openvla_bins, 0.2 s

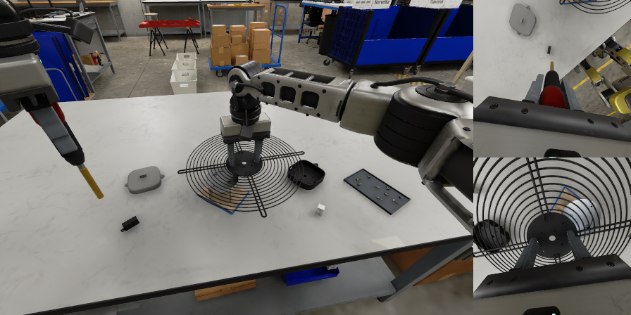R 21 4 544, 1 78 63, -98 14 -16, 57. L -266 -30 316, 0 77 64, 65 49 -58, 35. Base. Head 0 40. Camera 1226, 0 -77 -64

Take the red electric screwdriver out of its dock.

102 138 122 128 128 128 158 128 128 128 128 128 128 57 128 128 128 128 128
